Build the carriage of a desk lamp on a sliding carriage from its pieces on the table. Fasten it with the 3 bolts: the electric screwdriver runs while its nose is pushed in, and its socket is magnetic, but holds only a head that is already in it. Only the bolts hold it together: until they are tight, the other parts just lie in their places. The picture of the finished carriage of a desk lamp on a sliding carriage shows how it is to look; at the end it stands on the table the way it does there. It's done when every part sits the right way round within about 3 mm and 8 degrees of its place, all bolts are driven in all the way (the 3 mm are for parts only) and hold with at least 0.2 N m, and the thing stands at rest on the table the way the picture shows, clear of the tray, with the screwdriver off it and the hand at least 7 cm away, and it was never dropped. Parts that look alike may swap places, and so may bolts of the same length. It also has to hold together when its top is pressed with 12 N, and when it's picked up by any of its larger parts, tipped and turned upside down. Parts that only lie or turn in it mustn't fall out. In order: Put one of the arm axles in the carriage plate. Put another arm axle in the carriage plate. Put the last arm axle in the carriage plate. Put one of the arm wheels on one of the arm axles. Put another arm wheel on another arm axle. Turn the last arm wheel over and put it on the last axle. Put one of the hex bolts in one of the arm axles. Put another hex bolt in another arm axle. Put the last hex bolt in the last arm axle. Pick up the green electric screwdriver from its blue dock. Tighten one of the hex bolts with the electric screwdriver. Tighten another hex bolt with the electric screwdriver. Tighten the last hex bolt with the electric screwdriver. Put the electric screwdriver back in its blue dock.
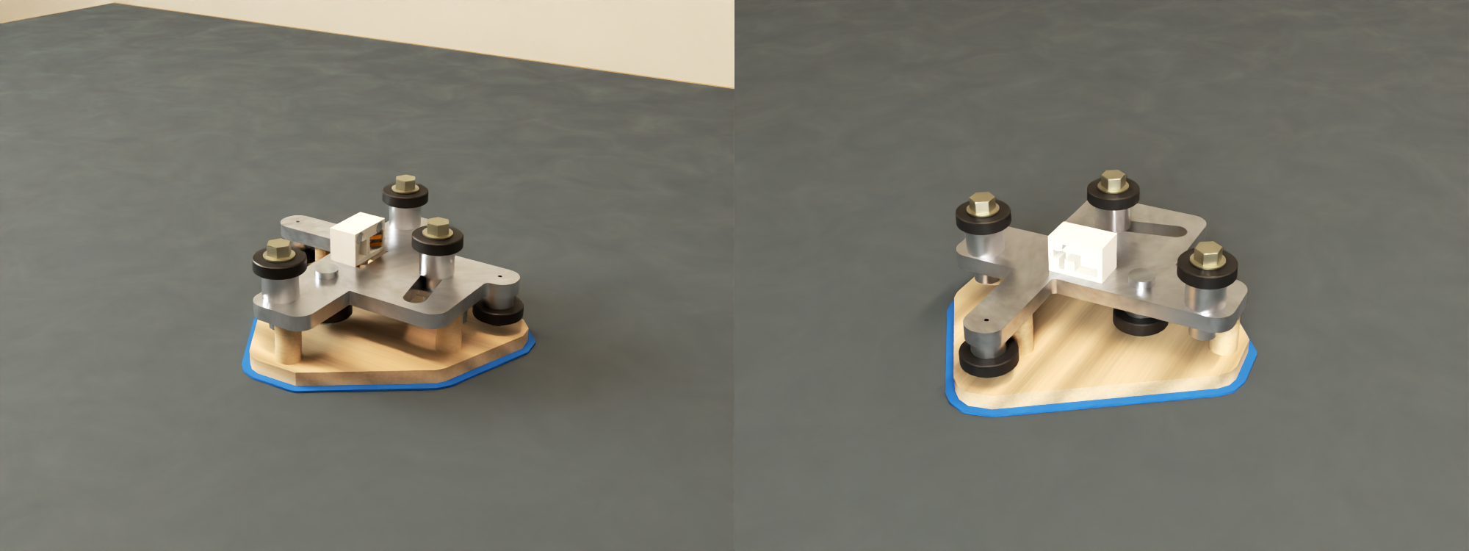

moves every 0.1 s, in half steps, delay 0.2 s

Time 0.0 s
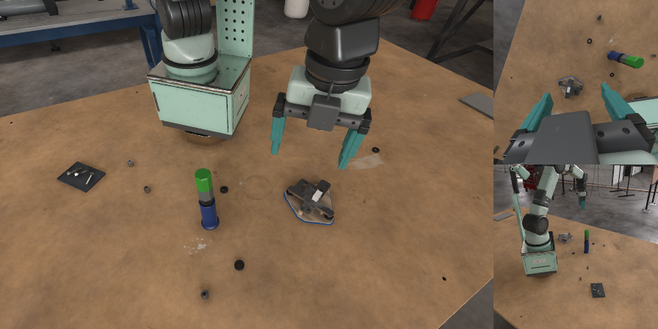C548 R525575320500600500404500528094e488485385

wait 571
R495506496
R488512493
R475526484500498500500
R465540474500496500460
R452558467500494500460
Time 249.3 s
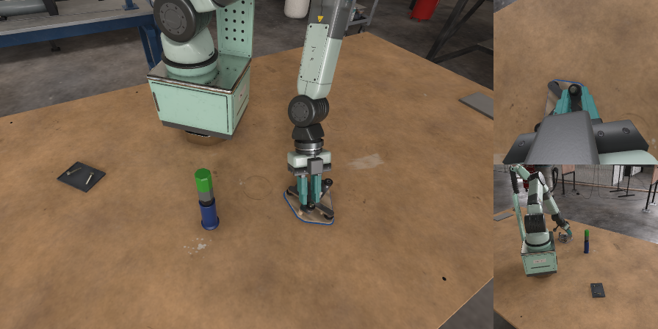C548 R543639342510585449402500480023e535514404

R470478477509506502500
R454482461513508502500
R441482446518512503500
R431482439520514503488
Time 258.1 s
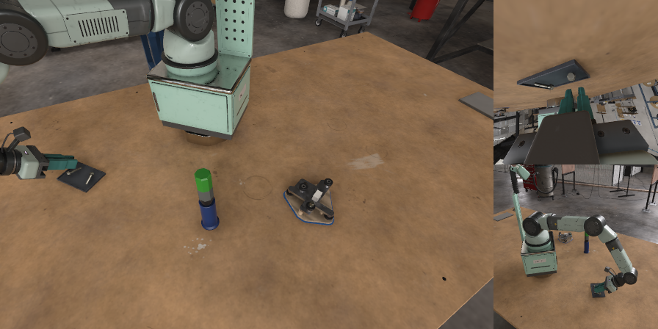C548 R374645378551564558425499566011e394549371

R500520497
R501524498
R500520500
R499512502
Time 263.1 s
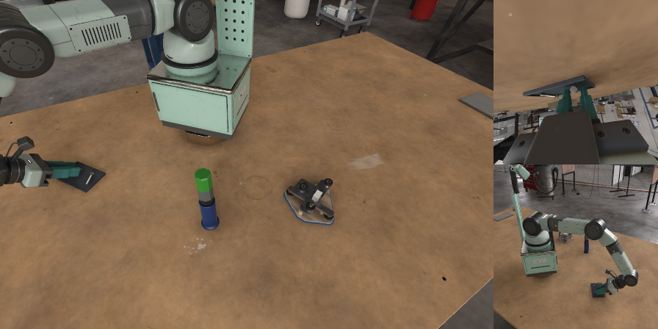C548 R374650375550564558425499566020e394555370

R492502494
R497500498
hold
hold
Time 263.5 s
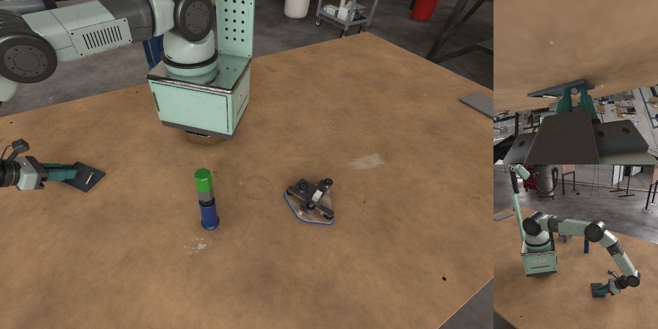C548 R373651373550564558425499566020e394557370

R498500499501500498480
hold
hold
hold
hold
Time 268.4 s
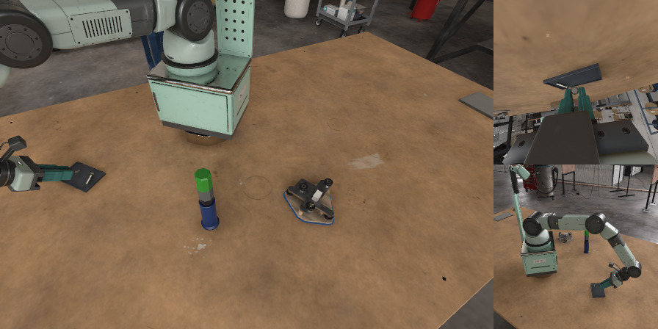C548 R378643363542571557420500560013e400545365

R558482419479480512500
R565482419479480512500
R569484427480482510500
R575484429480482510500
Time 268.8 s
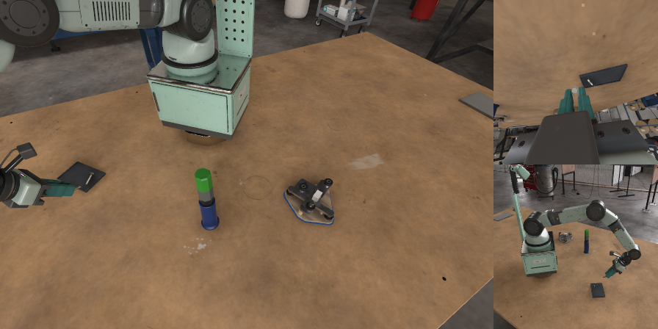C548 R393638343525583549411500545013e413533359

R576484432480482507500
R580484433480482507500
R584484438480484507500
R587484443480484507500
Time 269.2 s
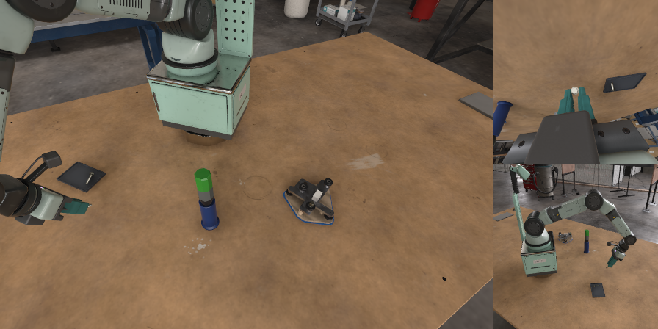C548 R407635330515591540406500534013e427523355

R590486450479482504500
R594488458479482504500
R597488463479484504500
R601484465480484503500
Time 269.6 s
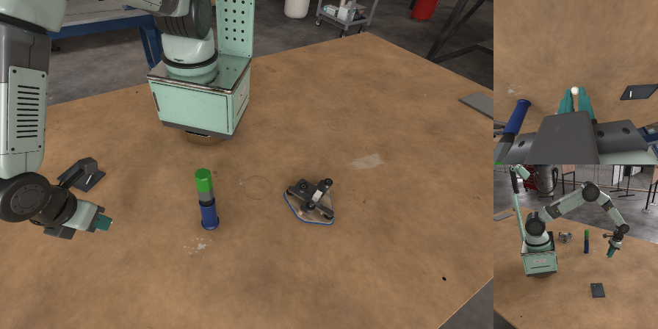C548 R430632318505597525402500520013e440515355

R604484470480482503500
R606484479479482502500
R601484485480484500500
R601486488480484500500
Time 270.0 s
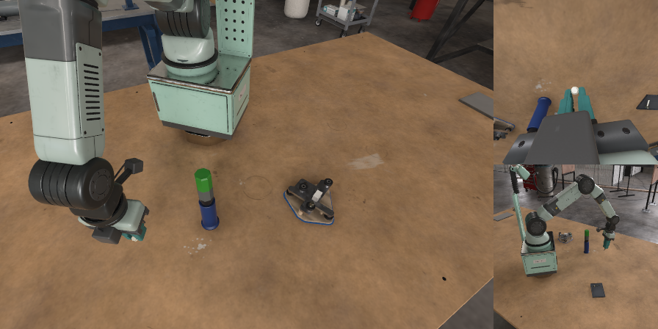C548 R449629312501599512400500509013e454508357

R602488494480484500500
R604488500480484500500
R602488506480484500500
R602492511480482497500
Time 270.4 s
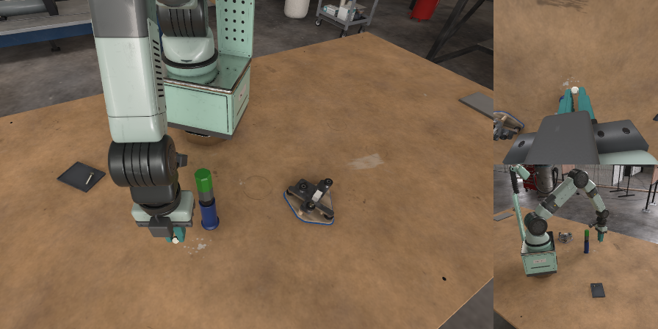C548 R471626311500600497400500497013e466502361

R602498516480482497500
R602504521480484497500
R602504526478484496500
R600502532479482494500
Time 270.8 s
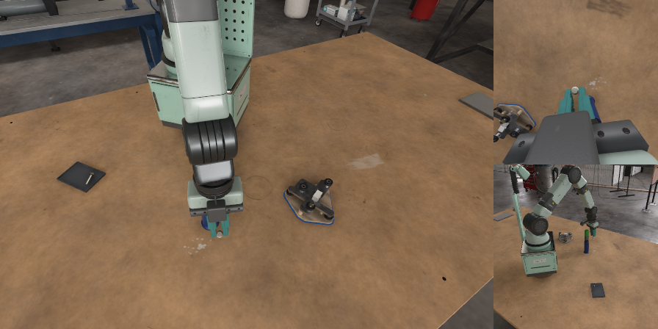C548 R497626315504598480402500482013e481499366

R599502539481482496500
R596502542481484496500
R593502549480482493500
R590502557479480492500
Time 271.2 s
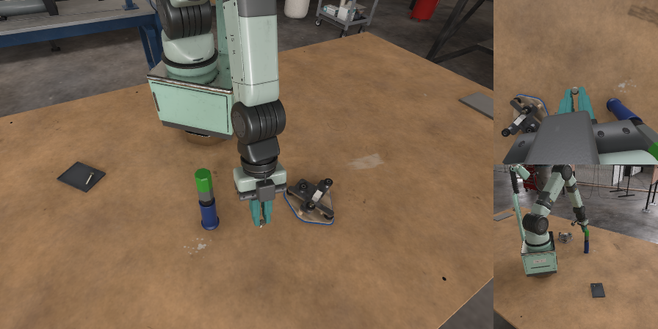C548 R518626323511594467405500470013e497498375

R586502562479482492500
R582504561479482492500
R581508565478482489500
R577512570478480489500
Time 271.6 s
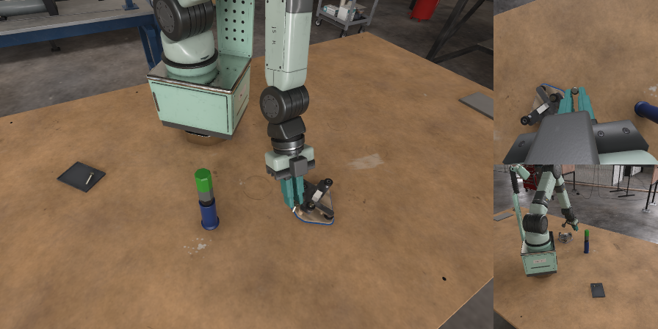C548 R535627335521587456409500458013e513499387

R572516574480480490500
R569520579480480487500
R558520573482482487500
R547518565486484489500
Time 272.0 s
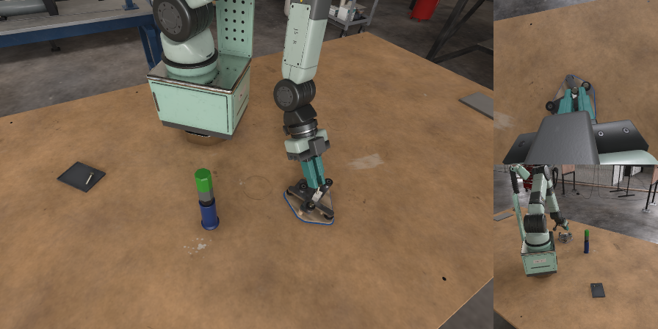C548 R552631353537576446417500444013e527505400

R534512545489488492500
R521508528492494494500
R509506514
R502502504500498500500
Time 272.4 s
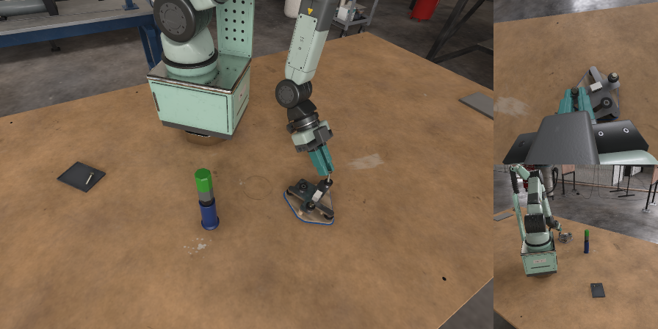C548 R558633361544570444421500438013e535511407

hold
hold
hold
hold
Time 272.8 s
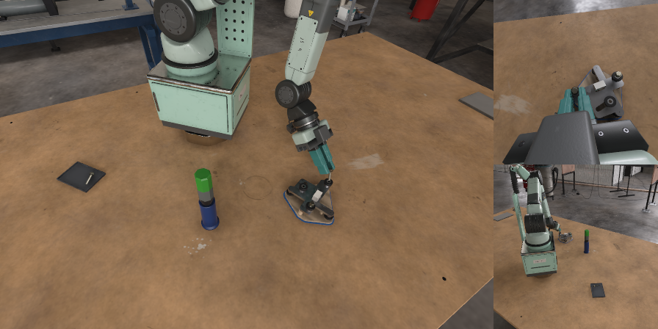C548 R559633361545570444422500437013e535511407

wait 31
R503500500503500502500
R506500499508500506500
R504502498513500510500
R502502497518500516500
R502502497521500518500
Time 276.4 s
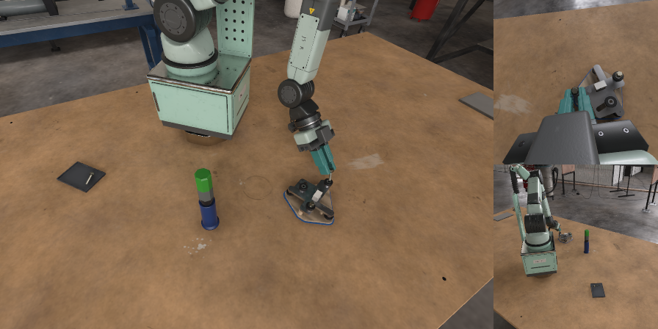C548 R559633361542574448422500438013e533509406

R502500497521500518500
R504502498522500517500
R505502496522500517500
R502502497521500518500
